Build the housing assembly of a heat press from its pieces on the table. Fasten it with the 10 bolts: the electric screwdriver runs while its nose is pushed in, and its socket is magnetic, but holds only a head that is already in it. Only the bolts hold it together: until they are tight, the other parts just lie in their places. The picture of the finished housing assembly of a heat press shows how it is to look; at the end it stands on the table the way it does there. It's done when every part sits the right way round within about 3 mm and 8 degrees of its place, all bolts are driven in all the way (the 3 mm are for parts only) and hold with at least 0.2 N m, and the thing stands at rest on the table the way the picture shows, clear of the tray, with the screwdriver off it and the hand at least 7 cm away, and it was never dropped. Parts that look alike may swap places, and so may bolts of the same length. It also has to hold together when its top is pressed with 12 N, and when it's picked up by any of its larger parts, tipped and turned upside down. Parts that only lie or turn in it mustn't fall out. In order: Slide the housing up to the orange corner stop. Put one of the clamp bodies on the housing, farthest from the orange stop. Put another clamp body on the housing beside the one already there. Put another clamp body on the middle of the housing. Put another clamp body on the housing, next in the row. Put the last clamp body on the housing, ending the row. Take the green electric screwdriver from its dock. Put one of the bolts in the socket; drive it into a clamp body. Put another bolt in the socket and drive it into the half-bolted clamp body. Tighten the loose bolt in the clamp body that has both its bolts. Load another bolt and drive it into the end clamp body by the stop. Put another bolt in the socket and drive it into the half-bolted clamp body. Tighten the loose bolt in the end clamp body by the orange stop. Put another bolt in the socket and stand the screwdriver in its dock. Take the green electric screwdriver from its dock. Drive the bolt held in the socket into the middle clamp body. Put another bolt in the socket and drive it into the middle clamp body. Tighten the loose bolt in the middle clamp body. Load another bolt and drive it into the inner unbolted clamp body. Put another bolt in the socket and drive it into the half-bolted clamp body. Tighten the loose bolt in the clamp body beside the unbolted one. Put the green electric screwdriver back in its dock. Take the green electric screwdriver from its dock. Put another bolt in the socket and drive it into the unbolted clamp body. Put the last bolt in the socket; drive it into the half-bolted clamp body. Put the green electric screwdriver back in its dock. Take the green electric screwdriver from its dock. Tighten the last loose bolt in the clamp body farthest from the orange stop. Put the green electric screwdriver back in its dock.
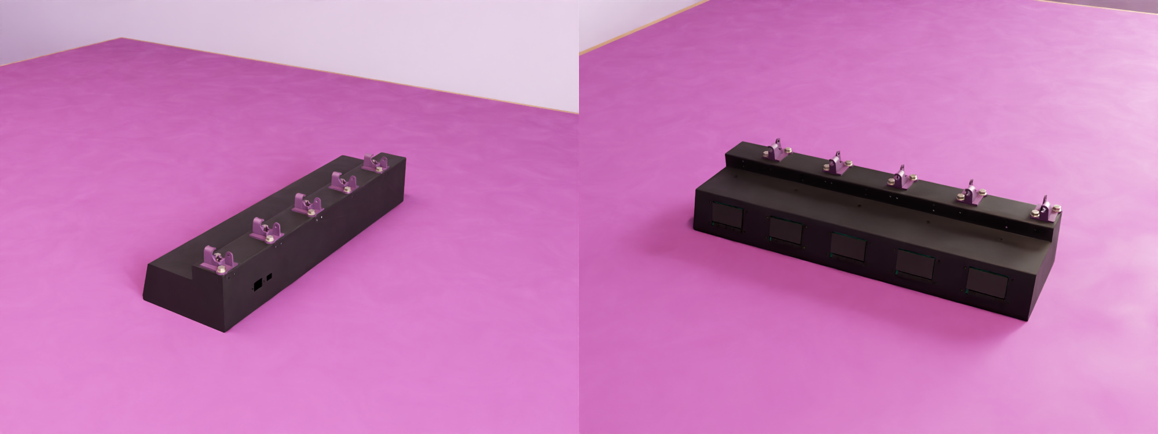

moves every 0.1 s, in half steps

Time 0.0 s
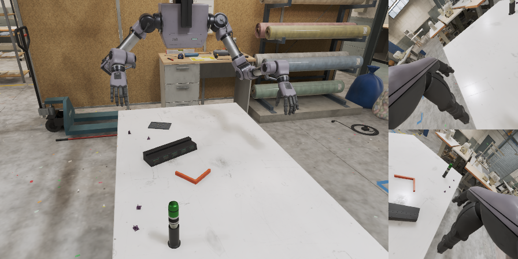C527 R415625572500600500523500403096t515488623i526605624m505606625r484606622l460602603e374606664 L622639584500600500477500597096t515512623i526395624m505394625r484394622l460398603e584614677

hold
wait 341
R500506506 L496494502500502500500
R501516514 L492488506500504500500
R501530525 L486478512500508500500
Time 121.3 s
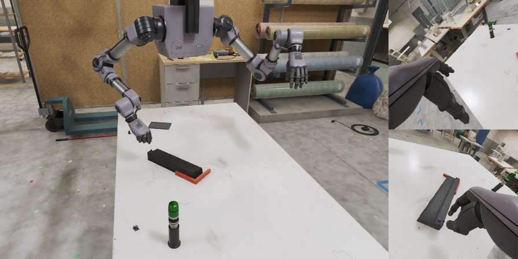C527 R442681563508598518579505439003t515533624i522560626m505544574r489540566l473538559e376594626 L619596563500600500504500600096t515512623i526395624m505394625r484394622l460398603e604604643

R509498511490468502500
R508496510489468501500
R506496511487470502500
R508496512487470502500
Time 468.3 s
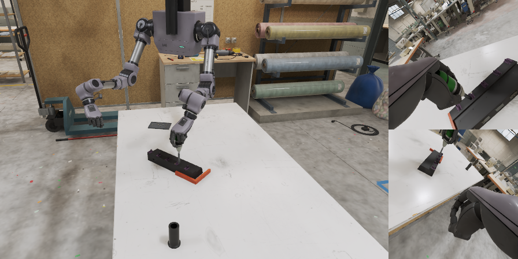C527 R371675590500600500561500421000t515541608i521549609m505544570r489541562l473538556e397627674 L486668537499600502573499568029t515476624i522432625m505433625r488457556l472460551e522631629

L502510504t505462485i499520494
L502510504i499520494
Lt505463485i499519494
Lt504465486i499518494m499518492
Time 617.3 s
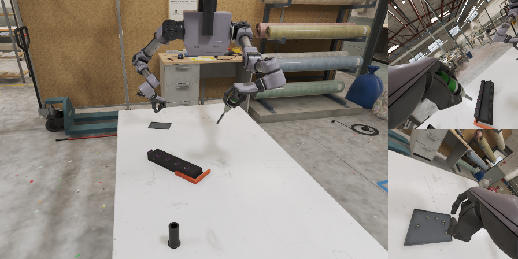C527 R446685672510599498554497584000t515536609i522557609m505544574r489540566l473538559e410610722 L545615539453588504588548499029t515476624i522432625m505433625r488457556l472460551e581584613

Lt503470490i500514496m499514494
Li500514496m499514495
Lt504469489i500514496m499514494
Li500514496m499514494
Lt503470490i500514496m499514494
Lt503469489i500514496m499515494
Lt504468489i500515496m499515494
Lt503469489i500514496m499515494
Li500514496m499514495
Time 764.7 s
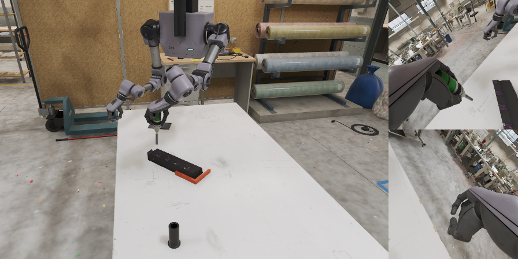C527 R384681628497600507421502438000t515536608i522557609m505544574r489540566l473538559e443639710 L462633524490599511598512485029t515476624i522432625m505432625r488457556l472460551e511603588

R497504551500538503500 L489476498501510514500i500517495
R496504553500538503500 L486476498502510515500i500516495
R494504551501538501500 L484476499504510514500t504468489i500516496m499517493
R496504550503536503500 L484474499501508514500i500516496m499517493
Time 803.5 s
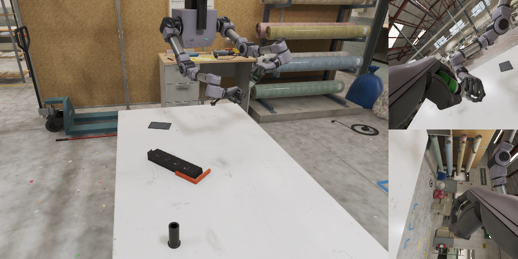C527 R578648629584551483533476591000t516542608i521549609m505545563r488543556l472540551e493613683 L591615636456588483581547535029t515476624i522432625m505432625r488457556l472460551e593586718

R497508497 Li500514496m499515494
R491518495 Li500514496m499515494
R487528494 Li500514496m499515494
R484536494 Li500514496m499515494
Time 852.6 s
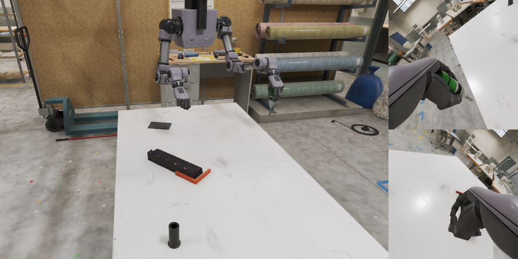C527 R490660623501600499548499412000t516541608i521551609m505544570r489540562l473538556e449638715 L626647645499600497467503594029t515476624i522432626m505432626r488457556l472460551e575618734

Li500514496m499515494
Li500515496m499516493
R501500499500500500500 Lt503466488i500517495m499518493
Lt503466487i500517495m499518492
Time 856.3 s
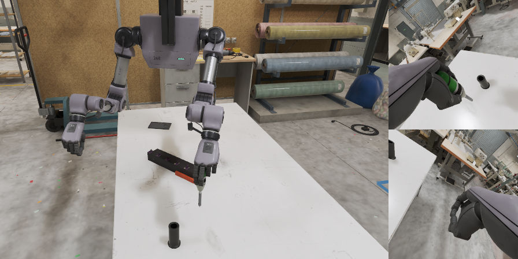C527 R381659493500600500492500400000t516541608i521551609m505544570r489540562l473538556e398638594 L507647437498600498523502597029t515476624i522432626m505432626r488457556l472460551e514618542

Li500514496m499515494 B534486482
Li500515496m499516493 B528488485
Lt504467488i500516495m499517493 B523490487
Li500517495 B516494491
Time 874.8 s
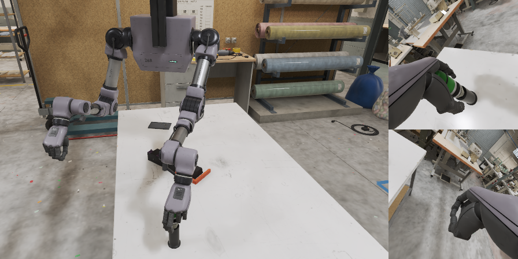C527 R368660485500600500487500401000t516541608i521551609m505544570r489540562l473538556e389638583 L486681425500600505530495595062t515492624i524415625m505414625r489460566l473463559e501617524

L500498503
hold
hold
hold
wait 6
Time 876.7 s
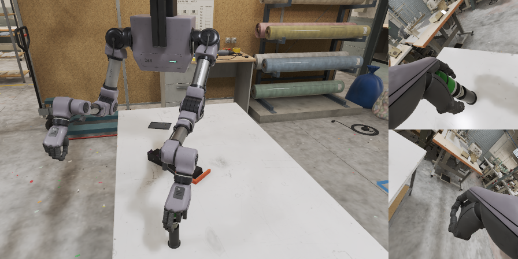C527 R368660485500600500487500401000t516541608i521551609m505544570r489540562l473538556e389638583 L487681425500600506530495595062t515492624i524415625m505414625r489460566l473463559e501617524

L499498504t500498500i500501500m500501500
Lt500495500i500504500m500504500
Lt500492500i499508500m500508500
Lt500490500i499510500m500510500
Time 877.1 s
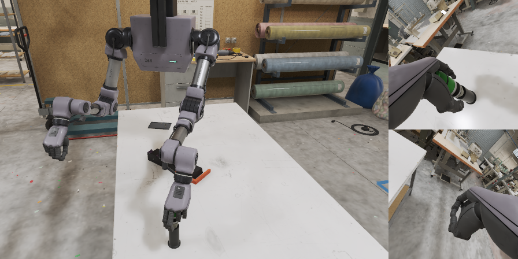C527 R368660485500600500487500401000t516541608i521551609m505544570r489540562l473538556e389638583 L486681425500600506530495595054t515487624i524419625m505418625r489460566l473463559e500618524

Lt500489500i499511500m500511500
Lt500490500i499511500m500511500
Lt500491500i500505500
Lt500505500i500501500m500505500
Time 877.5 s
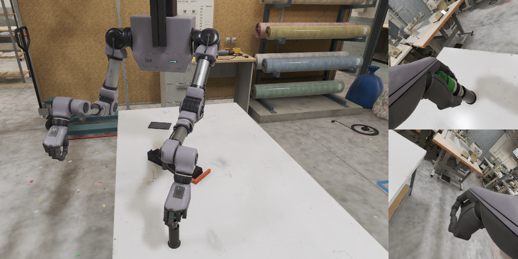C527 R368660485500600500487500401000t516541608i521551609m505544570r489540562l473538556e389638583 L486681425500600506530495595033t515477625i523430626m505430626r489460566l473463559e500618524

L501500501t501491498i500506499m500505498r500500499l500500499
Lt503474492i499515496m500513495r500500497l500500498
Lt505459484i498521493m500519491l500500497
Lt504460483i498522492m500520491r500500497
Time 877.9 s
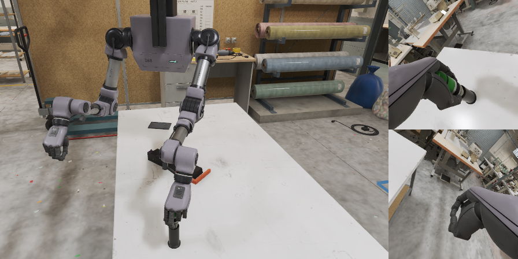C527 R368660485500600500487500401000t516541608i521551609m505544570r489540562l473538556e389638583 L486681426500600506530495595029t515475624i522431625m505431625r489460564l473463558e501618525

Lt505460482i498524492m500522490r500500497l500500498
Ll500500498
Lr500500497l500500498
Lt505461483l500500498
Lt505462484i498523492m500521491r500499497l500499498
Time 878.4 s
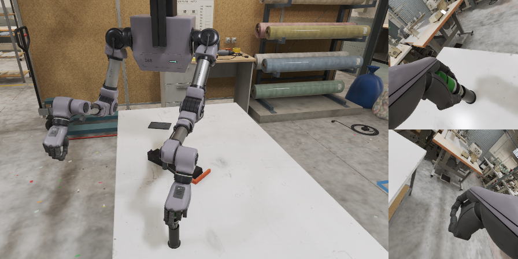C527 R368660485500600500487500401000t516541608i521551609m505544570r489540562l473538556e389638583 L486681426500600506530494595029t514475624i522431625m505431625r489460560l473463554e501618525

Lt504465486i498521493m500520492l500499498
Lt504467488i498520494m500518493r500499497l500499498
Lt504469489i498519494m500517493r500499498
Lt504471490i499518495m500516494r500499498l500499499
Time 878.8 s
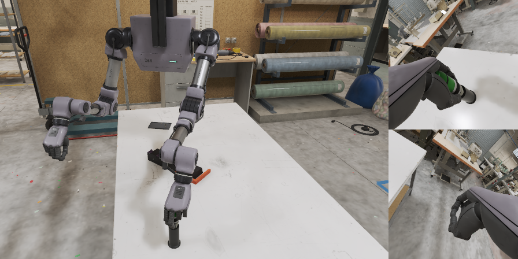C527 R368660485500600500487500401000t516541608i521551609m505544570r489540562l473538556e389638583 L486681426500600506530494595029t514475624i522431626m505431625r488458557l473461552e501618525

Lt504472490i499517495r500499499
Ll500499499
L500498500t504468488i498519494m500518493l500499499
L500494500t504464485i498522492m500520491
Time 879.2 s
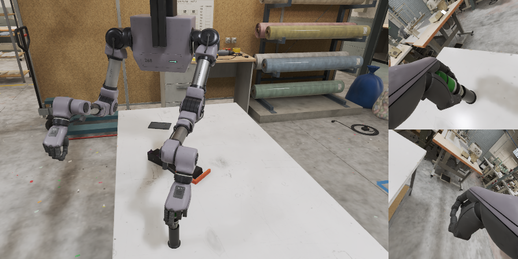C527 R368660485500600500487500401000t516541608i521551609m505544570r489540562l473538556e389638583 L487681426500600506530495595029t515475624i522431626m505431626r488457556l472460551e501618525

L500480500t504462484m500521491
L499466499
L497448497t505462484
L497436497t506463485
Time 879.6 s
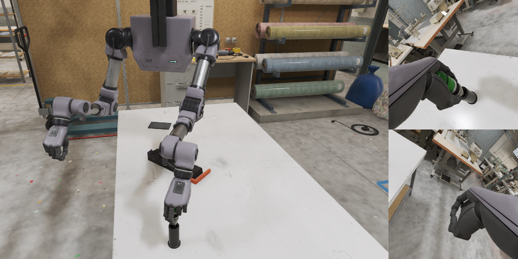C527 R368660485500600500487500401000t516541608i521551609m505544570r489540562l473538556e389638583 L486674426500600506530495595029t513475624i522432625m505431625r488457556l472460551e500619526

L497428497t506465486i498521493m500520492
L500428497500500500500t506466487i498520494m500519492
L500428497t505467487i498519494m500518492
L499434499t504468488m500518493
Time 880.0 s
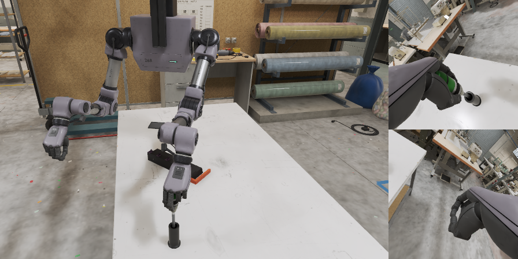C527 R368660485500600500487500401000t516541608i521551609m505544570r489540562l473538556e389638583 L486659426500600505529495595029t515475624i522432626m505431626r488457556l472460551e499618525

L499448499m500517493
L500464500t504469489i499518494
L503482500
Lt504470489
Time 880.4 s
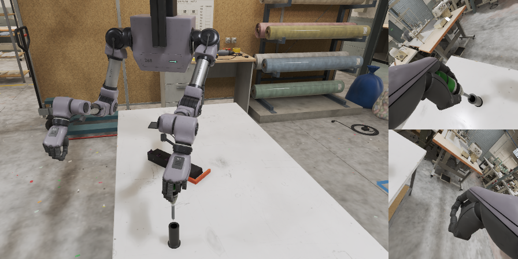C527 R368660485500600500487500401000t516541608i521551609m505544570r489540562l473538556e389638583 L486652426500600505530495595029t514475624i522432625m505431626r488457556l472460551e498617524

hold
Lt504469489
Lt505465486i498520493m500519492
Li498521493
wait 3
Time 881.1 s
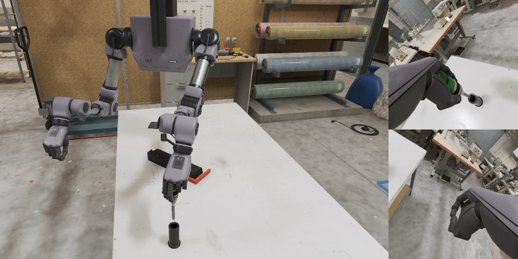C527 R368660485500600500487500401000t516541608i521551609m505544570r489540562l473538556e389638583 L486652426500600505530495595029t514475624i522432625m505431626r488457556l472460551e498617524

Li498520493
hold
hold
hold
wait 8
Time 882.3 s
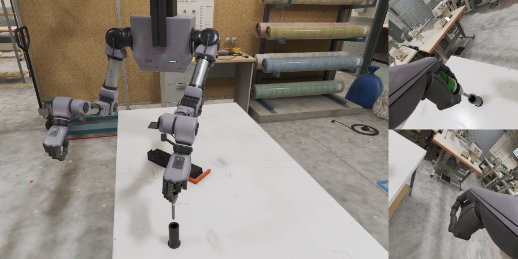C527 R368660485500600500487500401000t516541608i521551609m505544570r489540562l473538556e389638583 L486652426500600505530495595029t515475624i522432625m505431626r488457556l472460551e498617524

hold
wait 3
R503500497500496500500 L503498500500502500500
R504502496500492500500 L507498501500504500500
R509508490500486500500 L514500502500508500500
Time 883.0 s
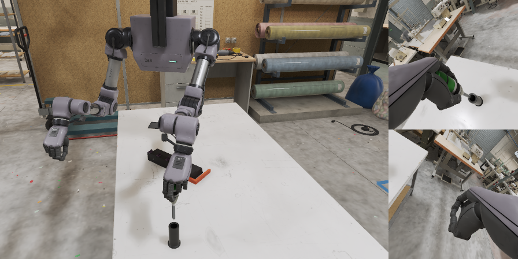C527 R369660485500600500490500401000t516541608i521551609m505544570r489540562l473538556e389638583 L487652426500600505531495595029t515475624i522432625m505431626r488457556l472460551e499617524

R515512484500478500500 L523502502500514500500
R521516476500472500500 L528502501500518500500
R524518473500468500500 L530500503500520500500
R525518472499466499500 L531500504500520500500
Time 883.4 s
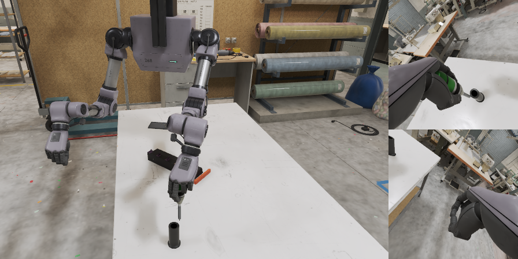C527 R373663480500600501510501400000t516541608i521551609m505544570r489540562l473538556e389637578 L492653426501600505543495590029t515475624i522432625m505431626r488457556l472460551e504618524

R524516473499468499500 L533500503500520500500
R523516472500468500500 L533500503503520500500
R524516473500466500500 L534498501501522501500
R523516475500466500500 L533498503500520500500
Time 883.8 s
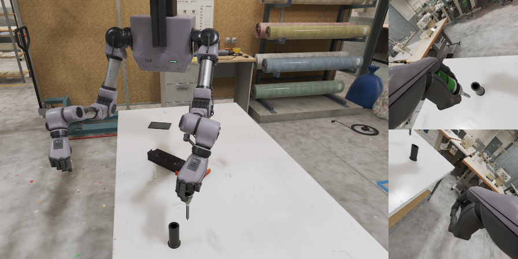C527 R378667474500600500534500406000t516541608i521551609m505544570r489540562l473538556e390636571 L499653427502600506556494583029t515475624i522432625m505431626r488457556l472460551e512618522

R524518476500466500500 L533500503500520500500
R525516472499466499500 L533502503500520500500
R525514472499468499500 L534504498500520500500
R524514473500468500500 L533504500501520501500t504466487
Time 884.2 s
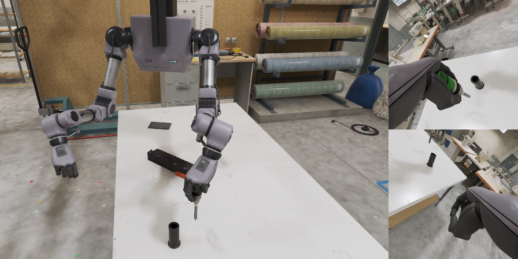C527 R383671469500600500557500418000t516541608i521551609m505544570r489540562l473538556e391633563 L507654428503600505568494573029t515475624i522432625m505431626r488457556l472460551e519617520

R524516473500468500500 L533504503501520501500
R523516475500468500500 L531502504500520500500
R522516479500472500500 L528502501500518500500
R516512485500478500500 L521500500500514500500t505467488i498519494m500518492
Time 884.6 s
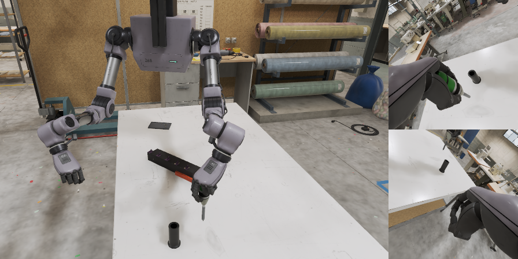C527 R388674464500600500574500433000t516541608i521551609m505544570r489540562l473538556e393629554 L513655428503600505578494562029t514475624i522432625m505431626r488457556l472460551e525614518

R511508488500484500500 L517498502501510499500t505466487i498520494m500519492
R505504494 L507498501
R501502499500498500500
Lt504467488
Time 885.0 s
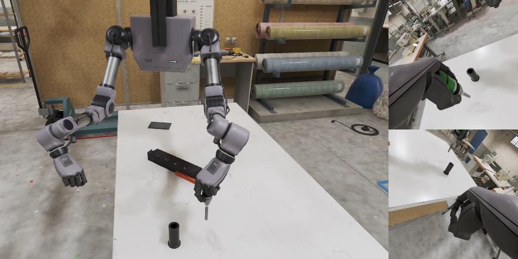C527 R390675462500600500579500439000t516541608i521551609m505544570r489540562l473538556e394627550 L515655429504600506581493559029t515475624i522432626m505431626r488457556l472460551e526613517

Lm500518492
L501498499t504468489i499519494
Lt504470489i499518494m500517493
hold
Lt504469489
Lt504466487i498520493m500519492 B496499499
Lt504465486 B490497497
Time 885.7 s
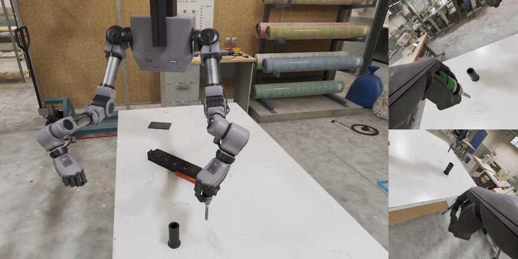C527 R390675462500600500579500439000t516541608i521551609m505544570r489540562l473538556e394627551 L515655429504600506581493559029t514475624i522432626m505431626r488457556l472460551e526613517

B481494495
B473491492
B465489490
B458487488
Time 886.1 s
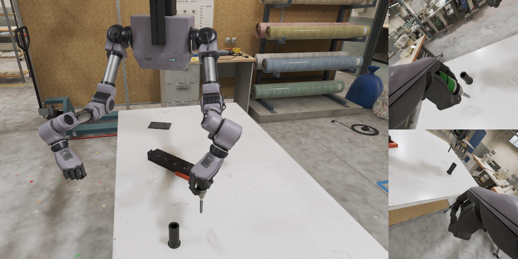C527 R385675475500600500578500437000t516541608i521551609m505544570r489540562l473538556e391627564 L510655439504600506582493557029t514475624i522432626m505431626r488457556l472460551e522613527

B452485487
Lt505465487 B447484485
B443483483
Lt505466487 B438481482
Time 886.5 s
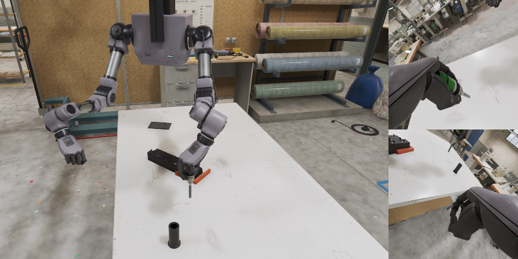C527 R376675503500600500575500434000t516541608i521551609m505544570r489540562l473538556e386627591 L499655461505600505585493553029t514475624i522432625m505431626r488457556l472460551e515613548

Lt505467488i499519494m500518492 B436480482
Lt505469489 B433480481
Li499518494m500517493 B432480481
Lt505470489 B431479481
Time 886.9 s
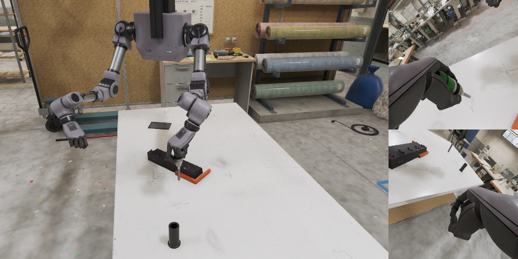C527 R366675538500600500571500430000t516541608i521551609m505544570r489540562l473538556e381627625 L487655489505600505587493548029t515475624i522432626m505432626r488457556l472460551e508613575

B433479481
Lt504468488 B435480481
Lt504465487i498520494m500519492 B439482482
Lt504464486i498521493 B443483484
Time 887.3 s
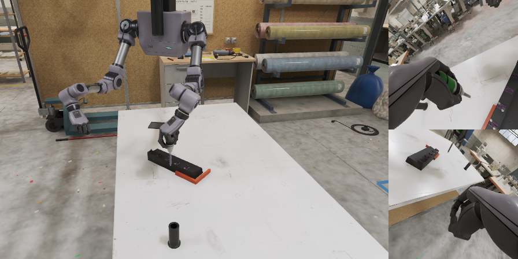C527 R358675573500600500567500426000t516541608i521551609m505544570r489540562l473538556e378627659 L476656517505600505590493543029t515475624i522432626m505432626r488457556l472460551e502613602

Lt504465486 B448484485
Lt504465487 B454486487
Lt504466487i498520493 B460488488
B468490491
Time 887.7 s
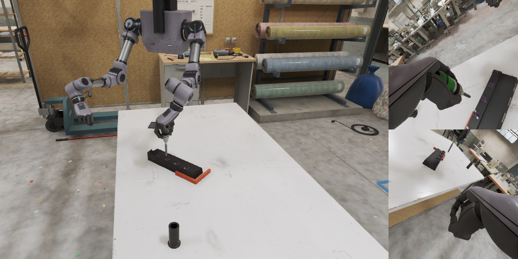C527 R354676599500600500564500423000t516541608i521551609m505544570r489540562l473538556e377627684 L469656539505600505592493539029t515475624i522432626m505432626r488457556l472460551e499613622

Lm500518492 B475492493
B482494495
B491497497
hold
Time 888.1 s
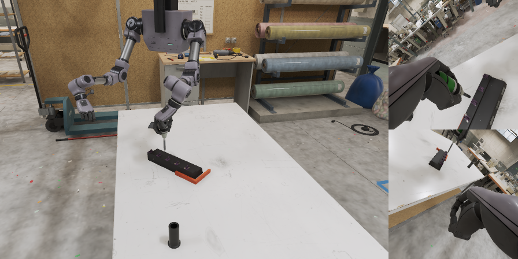C527 R353676610500600500563500422000t516541608i521551609m505544570r489540562l473538556e377627694 L467656547505600505592493538029t515475624i522432625m505432625r488457556l472460551e498613630

hold
hold
hold
hold
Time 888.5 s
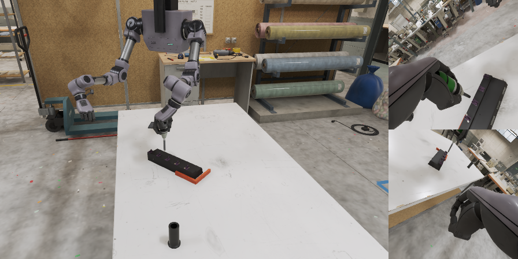C527 R353675609500600500563500422000t516541608i521551609m505544570r489540562l473538556e377627693 L467655546505600505592493538029t515475624i522432625m505432625r488457556l472460551e498613629

hold
hold
hold
hold
Lt504466487
hold
Lm500519492
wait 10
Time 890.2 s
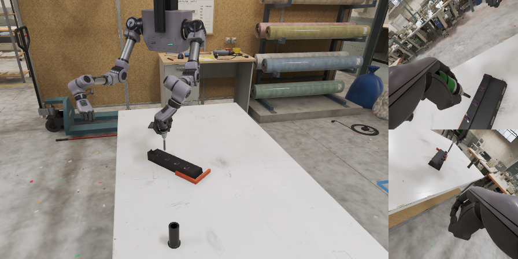C527 R353675609500600500563500422000t516541608i521551609m505544570r489540562l473538556e377627694 L467655546505600505592493538029t515475624i522432625m505432626r488457556l472460551e498613630

hold
hold
hold
hold
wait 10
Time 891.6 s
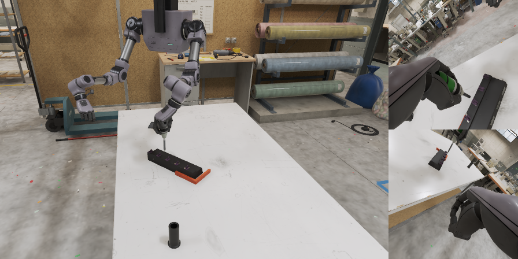C527 R353675609500600500563500422000t516541608i521551609m505544570r489540562l473538556e377627694 L467655546505600505592493538029t515475624i522432625m505432626r488457556l472460551e498613630

hold
hold
hold
hold
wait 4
